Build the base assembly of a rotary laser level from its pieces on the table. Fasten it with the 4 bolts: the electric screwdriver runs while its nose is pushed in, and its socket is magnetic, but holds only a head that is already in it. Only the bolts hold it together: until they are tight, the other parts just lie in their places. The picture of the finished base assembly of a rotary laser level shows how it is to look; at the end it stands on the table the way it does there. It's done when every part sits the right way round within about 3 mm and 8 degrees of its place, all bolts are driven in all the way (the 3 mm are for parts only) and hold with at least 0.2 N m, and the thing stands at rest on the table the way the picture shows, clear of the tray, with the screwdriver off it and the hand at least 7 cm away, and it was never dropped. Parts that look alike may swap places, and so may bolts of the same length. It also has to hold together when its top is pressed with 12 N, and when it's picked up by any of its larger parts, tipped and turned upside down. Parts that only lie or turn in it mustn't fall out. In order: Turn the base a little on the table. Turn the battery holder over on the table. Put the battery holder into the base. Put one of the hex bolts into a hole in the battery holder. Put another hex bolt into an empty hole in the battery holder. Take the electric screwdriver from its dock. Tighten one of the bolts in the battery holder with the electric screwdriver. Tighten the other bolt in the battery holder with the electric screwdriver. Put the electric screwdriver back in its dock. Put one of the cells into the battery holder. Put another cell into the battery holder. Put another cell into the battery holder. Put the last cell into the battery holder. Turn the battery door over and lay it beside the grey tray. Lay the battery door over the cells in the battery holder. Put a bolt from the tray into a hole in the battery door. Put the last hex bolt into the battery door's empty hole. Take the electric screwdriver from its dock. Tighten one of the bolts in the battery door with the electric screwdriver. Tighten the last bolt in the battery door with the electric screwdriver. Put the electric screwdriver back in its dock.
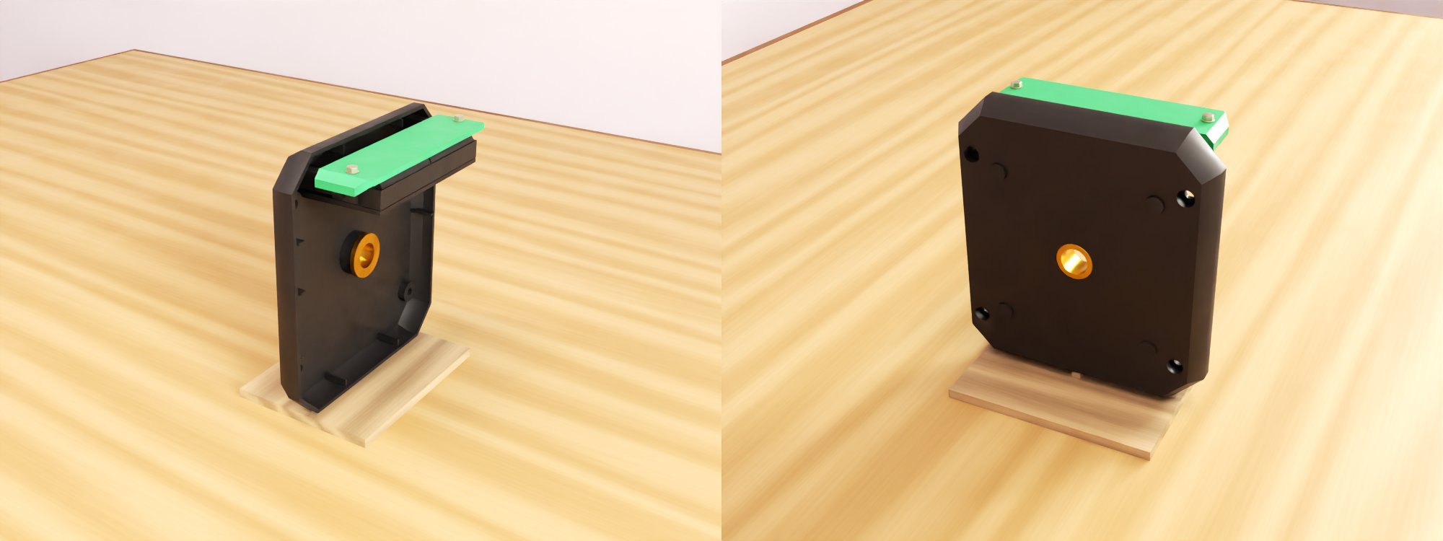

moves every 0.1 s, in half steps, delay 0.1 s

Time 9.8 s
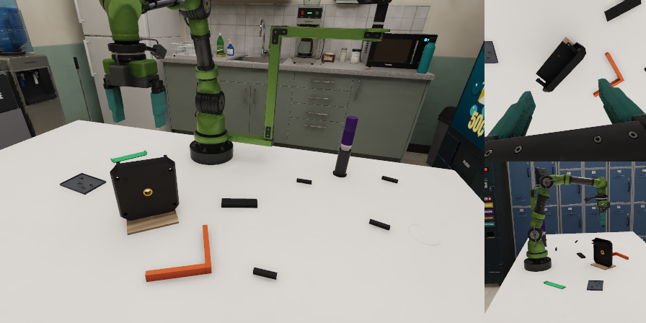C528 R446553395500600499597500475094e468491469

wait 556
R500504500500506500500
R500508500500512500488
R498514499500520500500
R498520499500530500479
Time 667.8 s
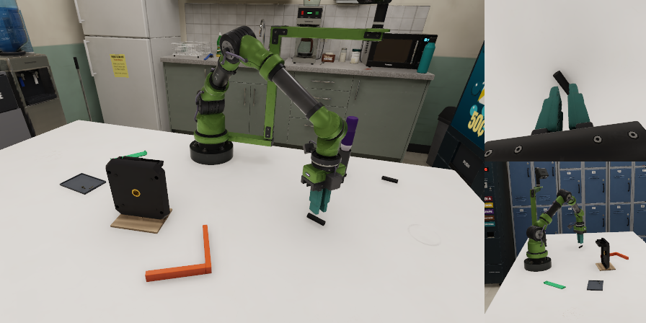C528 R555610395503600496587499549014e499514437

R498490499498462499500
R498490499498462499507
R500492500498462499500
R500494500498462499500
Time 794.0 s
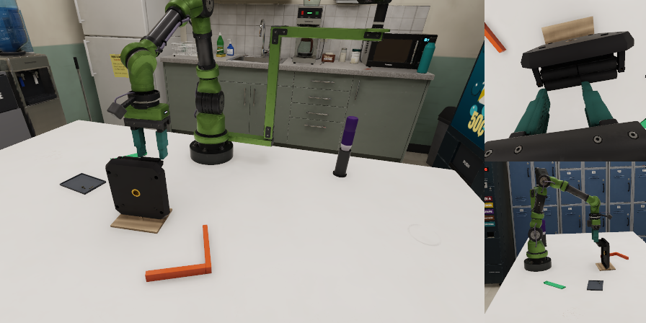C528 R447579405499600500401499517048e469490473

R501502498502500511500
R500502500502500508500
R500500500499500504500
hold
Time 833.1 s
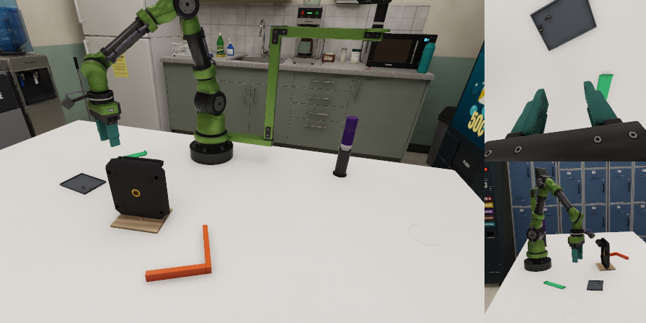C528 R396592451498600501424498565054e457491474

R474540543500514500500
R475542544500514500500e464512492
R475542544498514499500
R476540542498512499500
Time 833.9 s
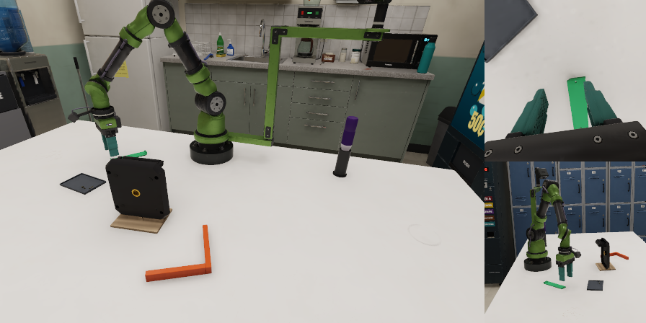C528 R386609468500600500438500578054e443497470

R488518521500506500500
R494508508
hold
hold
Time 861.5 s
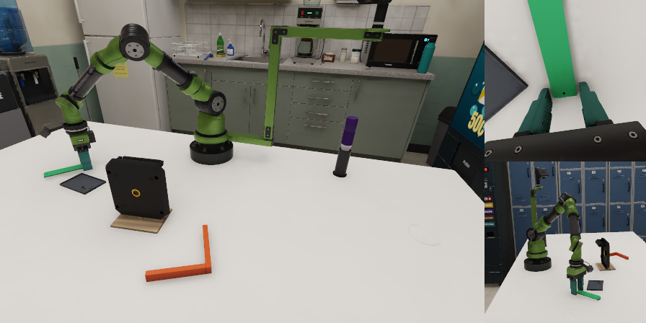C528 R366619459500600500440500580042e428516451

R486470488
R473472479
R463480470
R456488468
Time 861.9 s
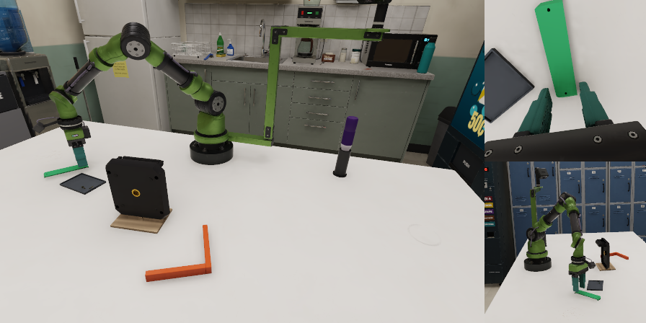C528 R361613456500600500440500580042e428516450

R461492469500500500508
R471494475
R481496485
R490498493
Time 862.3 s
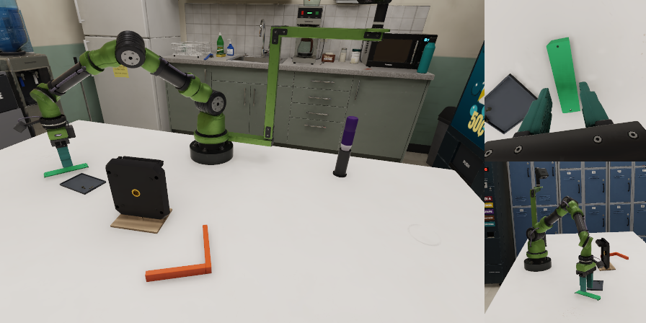C528 R354611450500600500440500580042e424521449

hold
hold
hold
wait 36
R502510501
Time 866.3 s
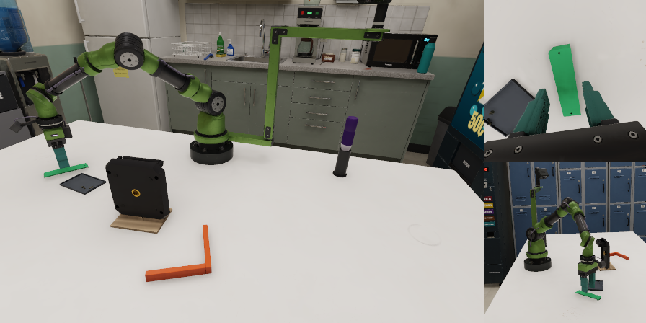C528 R353611449500600500440500580050e424521449

R502522504500500500494
R502526504
R501522503
R501518503500500500494
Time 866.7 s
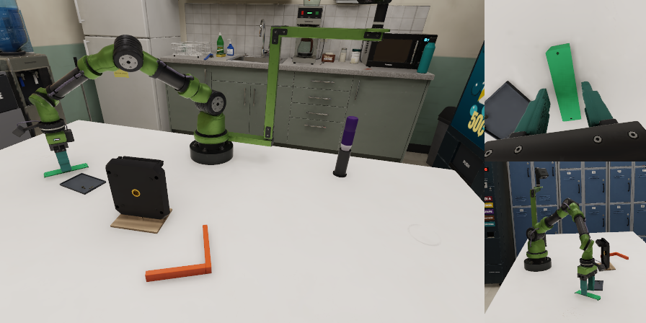C528 R354615450500600500440500580044e423523449

R501516503
hold
R500502500
R498500499500500500494
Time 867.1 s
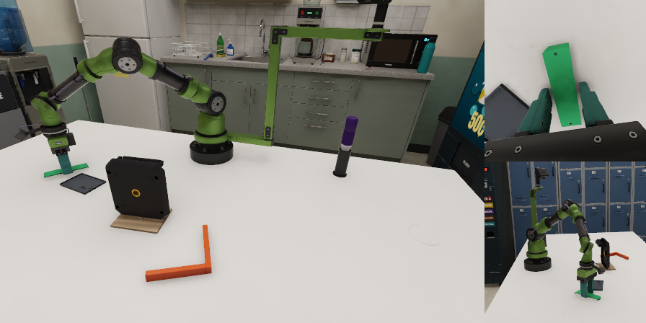C528 R354618450500600500440500580042e423524448

hold
R500500500500500500494
hold
R500500500500500500494
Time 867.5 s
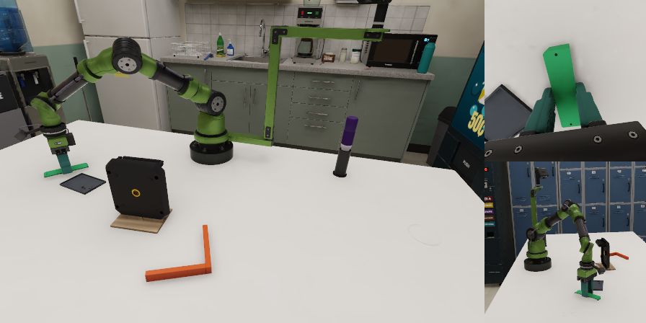C528 R354618450500600500440500580033e422524448

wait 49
R500498500
R503484499
R503464499
R509450494500492500500
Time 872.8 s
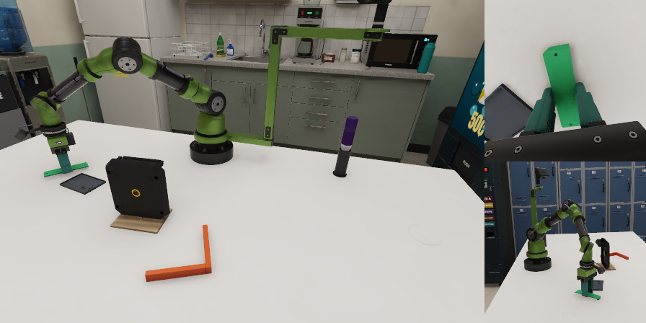C528 R354617450500600500440500580032e423523448

R517442490500480500500
R525440485500470500500
R530444481500464500500
R529446479500462500500
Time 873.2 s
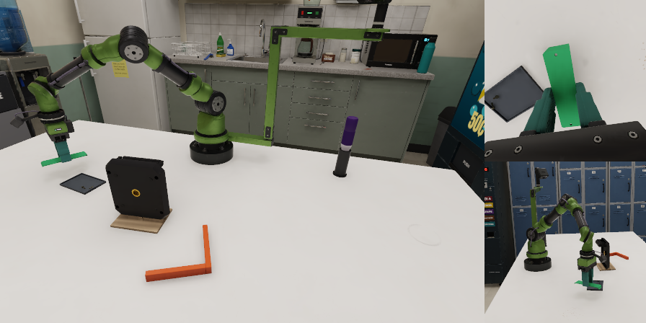C528 R357605448499600500430500571032e429516450

R529444479501462498500
R529442479501462498500
R530442477500462500500
R532446478498462499500
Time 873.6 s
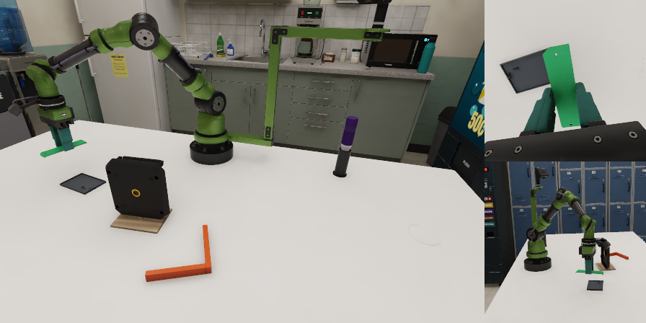C528 R364591443499600500411499545032e438506454

R535450478498462499500
R536456479500462500500
R537458477501462498500
R540462476501462498500
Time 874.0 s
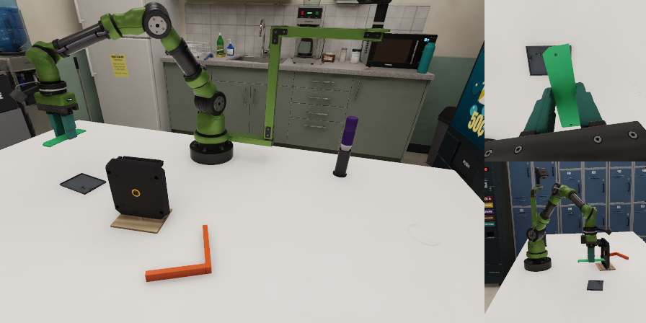C528 R371581439499600499402499521032e444501457

R541468475500462500500
R544474474500462500500
R545476473500462500500
R547480474501464498500
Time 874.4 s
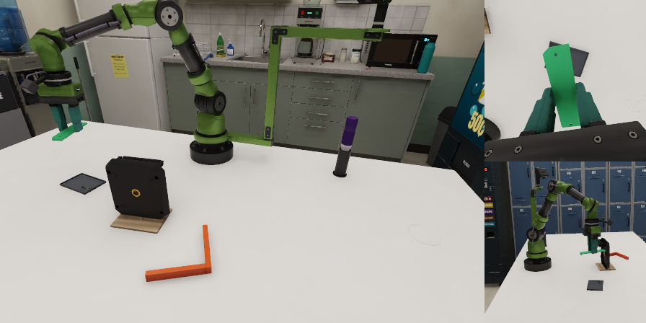C528 R381574433499600499401499489032e452496462

R548482475501464498500
R553486475500462500500
R558490474498462499500
R560494473498462499500
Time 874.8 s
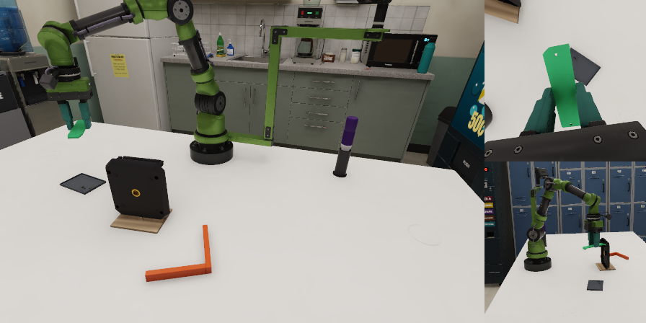C528 R393570427500600499408499461032e458493467

R560498473500462500500
R560500473501462498500
R561500474501462498500
R563500475500462500500
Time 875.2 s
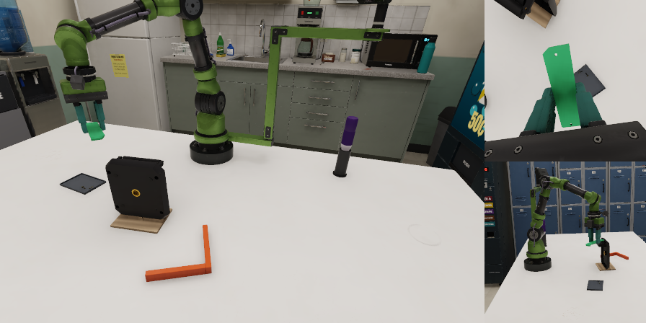C528 R404570422500600499420500439032e462491470

R564498473500462500500
R562498472501462498500
R562500472501464498500
R562502472498464499500
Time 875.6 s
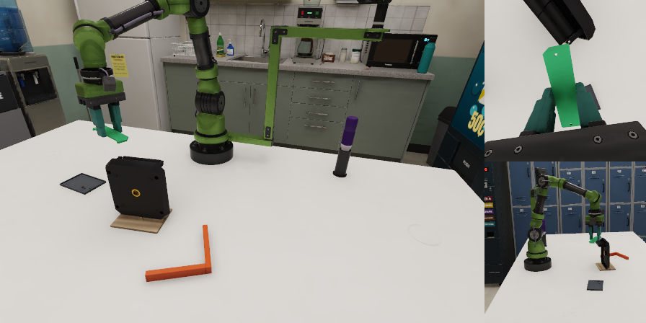C528 R418569416500600500441500419032e466490473

R561500471498462499500
R561502471500462500500
R560502473500462500500
R551508474501468498500
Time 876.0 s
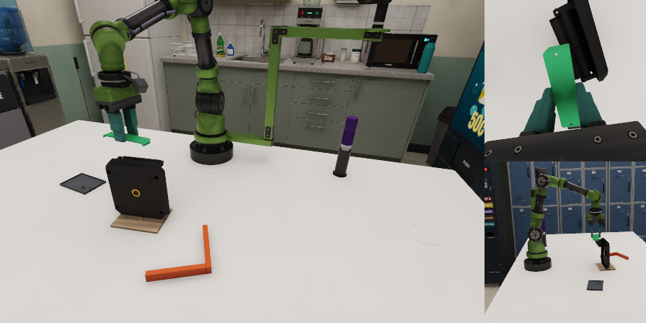C528 R431570410500600500466500406032e468489474

R536514476499476497500
R521522480498486499500
R510528485
R504522491
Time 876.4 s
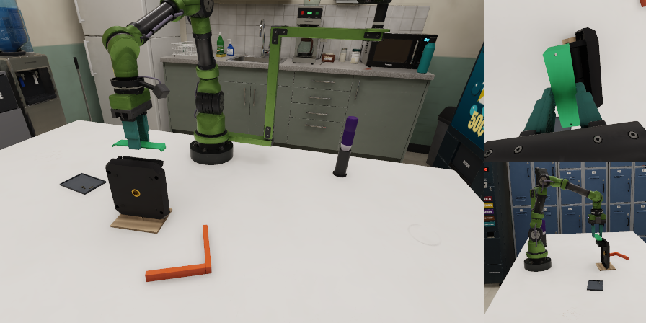C528 R440573405501600500484500401032e469490472

R501508496500500500500
hold
hold
hold
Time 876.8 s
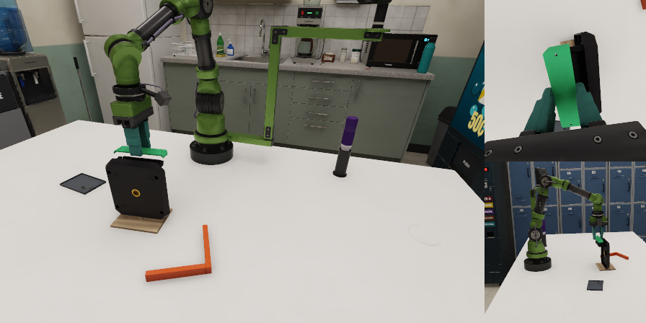C528 R440575404501600500485500401032e469490470

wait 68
R499504497
R497514493502500501500
R498516492
R500514493
